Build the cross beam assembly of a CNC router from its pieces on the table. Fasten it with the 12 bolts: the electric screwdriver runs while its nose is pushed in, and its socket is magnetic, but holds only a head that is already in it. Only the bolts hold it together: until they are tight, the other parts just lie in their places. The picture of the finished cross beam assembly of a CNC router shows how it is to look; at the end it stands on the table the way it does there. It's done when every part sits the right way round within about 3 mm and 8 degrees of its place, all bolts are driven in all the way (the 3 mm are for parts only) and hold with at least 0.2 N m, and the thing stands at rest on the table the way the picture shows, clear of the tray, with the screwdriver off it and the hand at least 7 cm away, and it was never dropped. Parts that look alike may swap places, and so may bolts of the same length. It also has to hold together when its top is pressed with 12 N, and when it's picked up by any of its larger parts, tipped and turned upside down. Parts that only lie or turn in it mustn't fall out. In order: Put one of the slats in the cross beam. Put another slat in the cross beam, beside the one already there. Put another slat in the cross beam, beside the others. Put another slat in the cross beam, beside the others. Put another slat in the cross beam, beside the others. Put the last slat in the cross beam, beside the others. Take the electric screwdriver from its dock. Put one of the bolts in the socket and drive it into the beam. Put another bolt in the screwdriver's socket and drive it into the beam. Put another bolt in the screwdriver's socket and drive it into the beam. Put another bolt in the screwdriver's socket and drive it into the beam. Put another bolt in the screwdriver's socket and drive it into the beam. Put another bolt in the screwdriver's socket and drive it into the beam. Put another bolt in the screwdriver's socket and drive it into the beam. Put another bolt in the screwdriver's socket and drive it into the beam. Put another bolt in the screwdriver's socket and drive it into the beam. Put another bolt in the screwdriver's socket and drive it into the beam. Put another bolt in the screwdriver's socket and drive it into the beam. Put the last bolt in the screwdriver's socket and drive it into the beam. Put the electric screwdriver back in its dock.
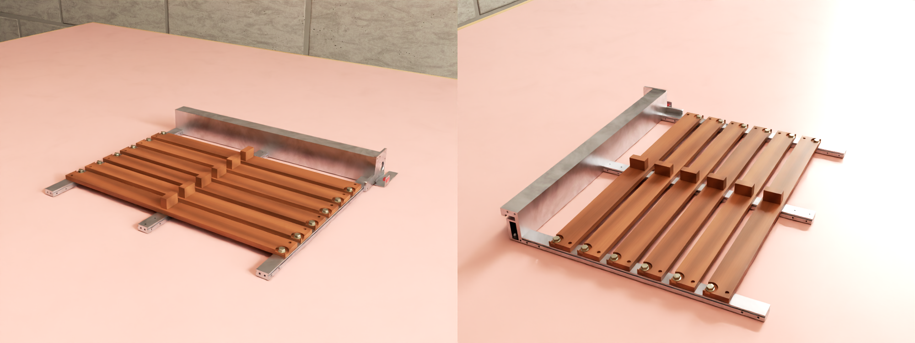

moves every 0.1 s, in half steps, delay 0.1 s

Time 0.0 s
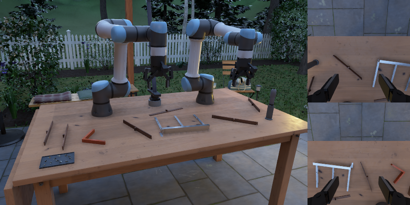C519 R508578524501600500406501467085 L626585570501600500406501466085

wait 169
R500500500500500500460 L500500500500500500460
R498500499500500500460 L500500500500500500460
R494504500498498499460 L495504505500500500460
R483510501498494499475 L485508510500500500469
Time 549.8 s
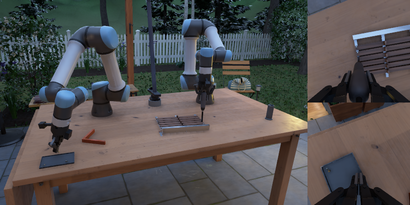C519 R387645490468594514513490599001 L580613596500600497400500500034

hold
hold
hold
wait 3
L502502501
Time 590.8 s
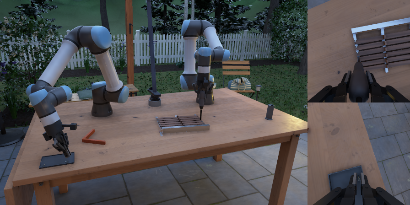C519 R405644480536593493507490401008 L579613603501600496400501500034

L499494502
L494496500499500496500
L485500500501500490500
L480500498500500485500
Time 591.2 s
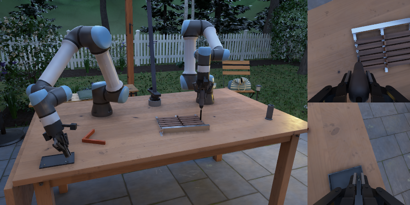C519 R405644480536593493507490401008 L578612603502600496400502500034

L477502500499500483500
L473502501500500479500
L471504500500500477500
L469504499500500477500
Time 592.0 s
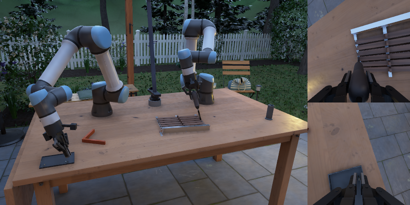C519 R405644480536593493507490401008 L567614603531595496405531500034

L489494501
L496490501499500498500
L498492501
hold
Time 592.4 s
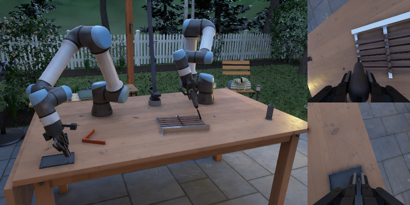C519 R405644480536593493507490401008 L565613603536593496407536500034

hold
hold
L500498500
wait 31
R500502500500498500500
R500510500500494500500
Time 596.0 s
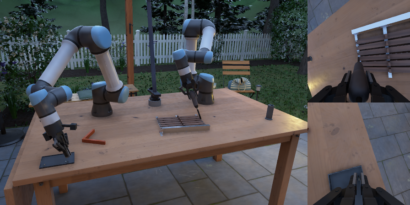C519 R405644480536593493507490401008 L565613603536593496407536500034

R498516499500492500500
R499520498500492500500
R499522498500492500500
R498518499500494500500 L500498500501500498500
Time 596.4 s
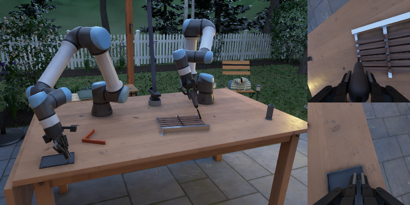C519 R405647479536593495512490401008 L565613603536593496407536500034

R500510500
R501504498
R501502498
R500502500
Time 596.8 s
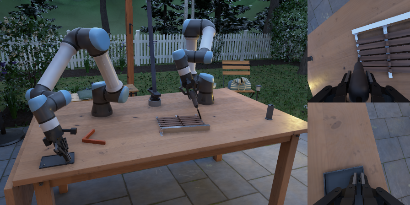C519 R405650479536593496515490402008 L565613603537593496407537500034

R500504500
hold
hold
R499502502500500500492
hold
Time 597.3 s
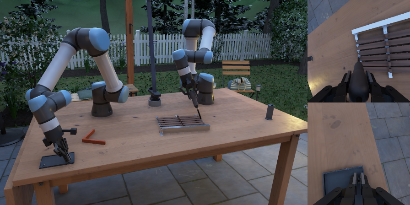C519 R404650479536593495515490402008 L565613603537593496407537500034

hold
hold
hold
hold
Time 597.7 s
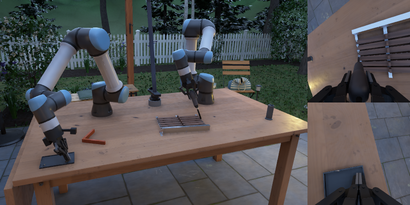C519 R404650479536593495515489402000 L565613603537593496407537500034

R500500500
hold
hold
hold
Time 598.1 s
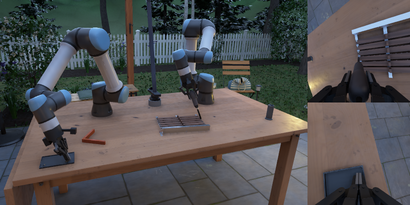C519 R404650479536593495515490402000 L565613603537593496407537500034

hold
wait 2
R500498500
R500490500
R500480500
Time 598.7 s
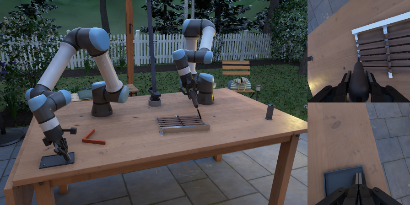C519 R404650479536593496515490402000 L565613603537593496407537500034

R500476500
R500476500
R500484500
R500492500500500500514
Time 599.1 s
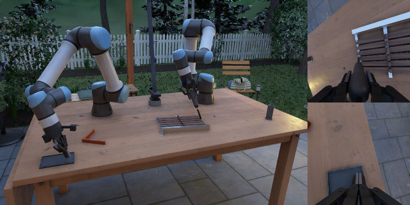C519 R404645479536593495515490402000 L565613603537593496407537500034

R500500500500500500509
hold
hold
hold
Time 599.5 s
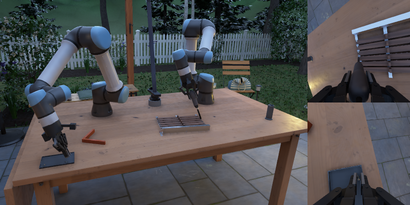C519 R404644479536593495515489402008 L565613603537593496407537500034

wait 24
R500502500
R500508500500496500500
R498516499500494500500
R499520498500494500500
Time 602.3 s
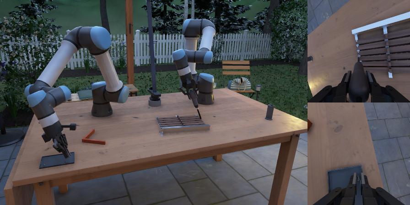C519 R404645479536593496516489402008 L565613603537593496407537500034

R501522498500494500500
R500520500
R500514500500498500500
R500506500
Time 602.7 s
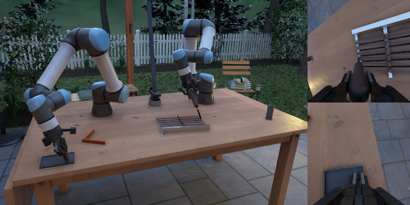C519 R404650479536593497520490403008 L565613603537593496407537500034

R500502500
R500502500
R501504498
hold
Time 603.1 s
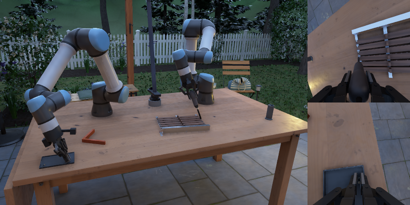C519 R404650479536593497520490403007 L565613603537593496407537500034

R501502498500500500495
hold
hold
hold
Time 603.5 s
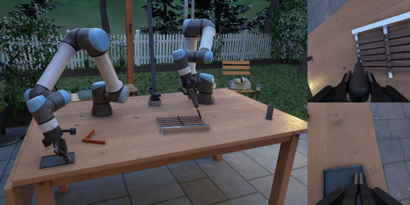C519 R404650479536593497520490403001 L565613603537593496407537500034

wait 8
R499500502
R499492502
R502480501
R500474500
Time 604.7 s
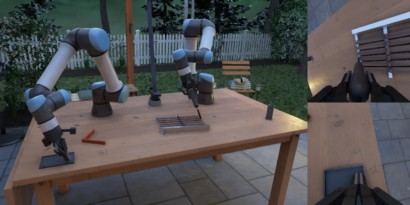C519 R404649479536593497520489403001 L565613603537593496407537500034

R500474500
R500484500
hold
hold
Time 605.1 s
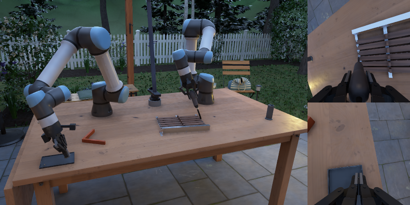C519 R404645479536593497520490403001 L565613603537593496407537500034

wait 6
R500498500
hold
R502496501 L498496499
R505494504499504502500 L497490497
R516492511500510508500 L493482494
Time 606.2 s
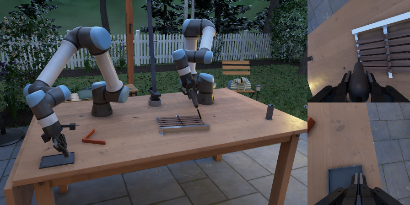C519 R404644479536593497520490403001 L565612603537593496407537500034

R531490521498520514500 L484474489499500502500
R549492533500532523500 L471472479501500504500
R566494544501544532500 L456474466500500506500
R581498552504554538500 L444480455500500506500
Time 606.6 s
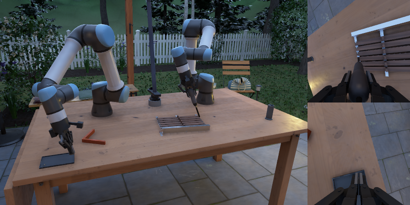C519 R411643483526596492506491401001 L561608600535594496406535500034

R588500556509558542500 L433484450500500508500
R587504558515560542500 L426488446501500511500
R585506558519562541500 L421488442499500510500
R467498476494476486500 L531504521499500496500
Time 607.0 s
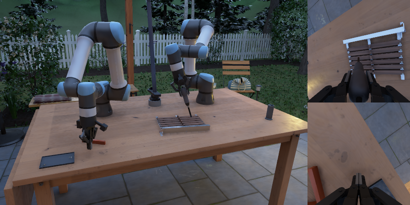C519 R429643495494600495467493406000 L547604589530595497405530500034

hold
R448494471490468478500
L499498502
R500500500
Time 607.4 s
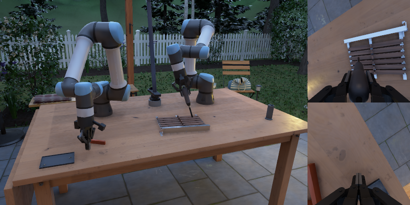C519 R425643492501600492476493403000 L551605592531595496405531500034

hold
hold
R500500500
hold
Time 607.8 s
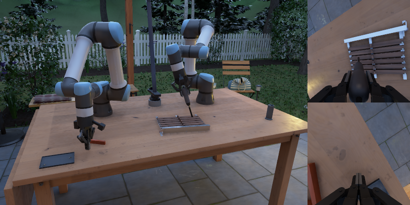C519 R424643493502600492476492403000 L551605592531595496405532500034

hold
hold
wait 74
R500500500500500500509
hold
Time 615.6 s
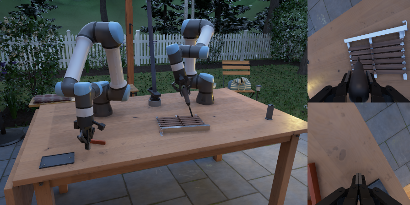C519 R424643493502600492476492403000 L551605592531595496405531500034

R498498499500504500500
R496494499501508498500
R493492496499520498500
R489490495499538496500
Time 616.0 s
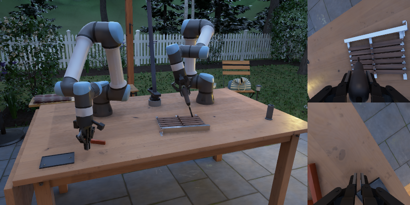C519 R424642492502600492472493404008 L551605592531595496405531500034

R483492495498558493500
R477496493496574491500
R475500493495586490500
R473502492493592490500
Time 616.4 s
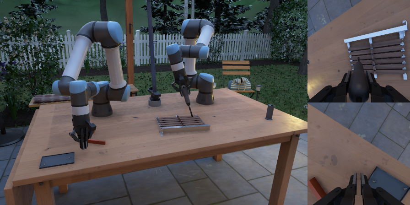C519 R420641491503599489431494428008 L551605592531595496405531500034

R471502492492594491500
R471502492490594493500
R472500490488596497500
R472502490488596499500
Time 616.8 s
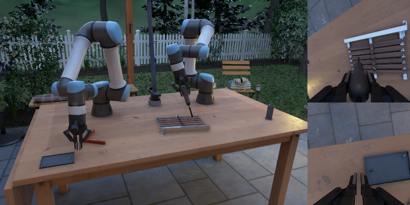C519 R414641489499598481400497491008 L551605592531595496405531500034

R471502492487596501500
R469502493487596502500
R471502494488594505500
R473506494490588507500
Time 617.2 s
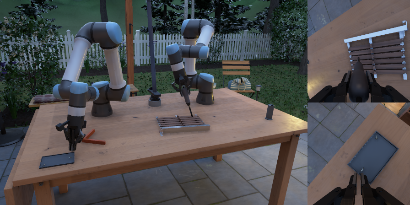C519 R407641487484596479420499559008 L551605592531595496405531500034

R476508495491578508500
R481510494494562507500
R488512497496544505500
R494512498499526504500
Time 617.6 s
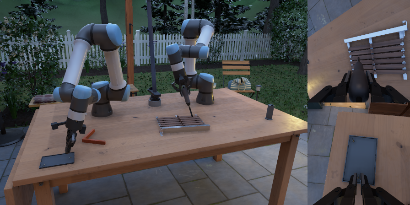C519 R402643486470595487461501592008 L551605592531595496405531500034

R498508499499510502500
R498504499
R500500500500500500500
R500500500
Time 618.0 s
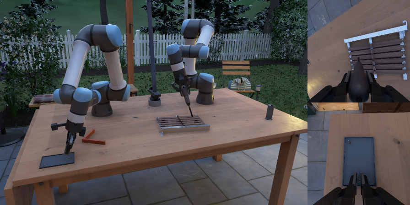C519 R402645486468594489469500595008 L551605592531595496405531500034

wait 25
R500502500
R500504500
R499510502
R499516502
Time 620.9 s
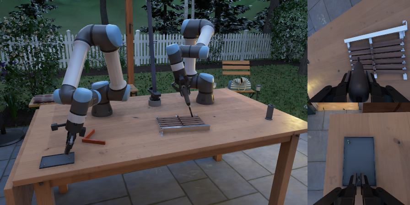C519 R402645486468594489469500595008 L551605592531595496405531500034

R500522500500498500500
R500524500
R500518500
R500512500
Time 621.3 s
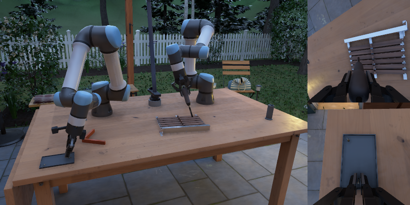C519 R402649486468594489468500595008 L551605592531595496405531500034

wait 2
R500504500
R500506500
hold
R500506500500500500495
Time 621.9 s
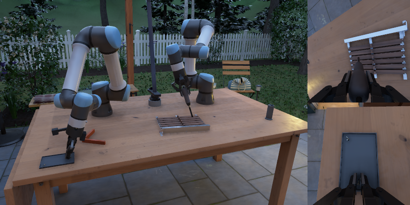C519 R402651486468594489468500595008 L551605592531595496405531500034

hold
R500506500500500500494
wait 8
R499504502
R499500502
R499490502
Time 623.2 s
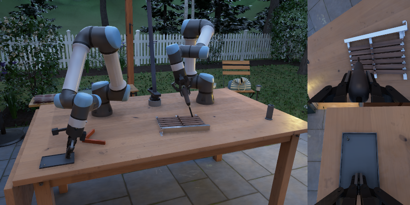C519 R402651486468594489468501595001 L551605592531595496405531500034

R498480499
R501472498
R500476500
R500486500
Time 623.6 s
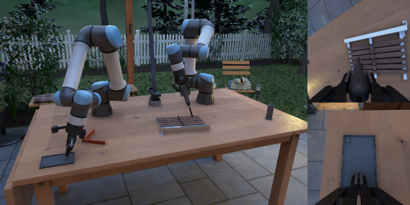C519 R402647486468594489468500595001 L551605592531595496405531500034

hold
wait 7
R500498500
L498498499
R503494503501498498500 L491498493
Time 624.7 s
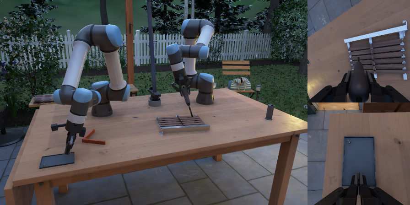C519 R402645486468594489468500595001 L551605592531595496405531500034

R507492504501498496500 L482496489499500502500
R519490512503492490500 L471494479501500504500
R534490520507486483500 L456490466500500506500
R551490531512480474500 L442490456500500508500
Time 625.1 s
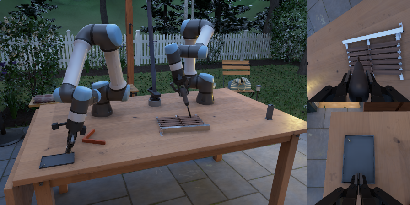C519 R404644488472595489465501594001 L547604590530595496405530500034

R565494542516474467500 L432486447500500508500
R576498549521470464500 L427486444499500510500
R581502552523468463500 L427486442499500510500
R585504553526468462500 L427488444499500510500
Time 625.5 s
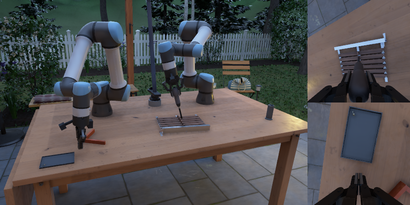C519 R417643496493600496448500586001 L533602579524597497403524500034

R583506553529468463500 L428490448499500510500
R585504553533466466500 L425490449499500512500
R588504554534466468500 L424490447499500510500
R589506553535468471500 L426490446499500510500
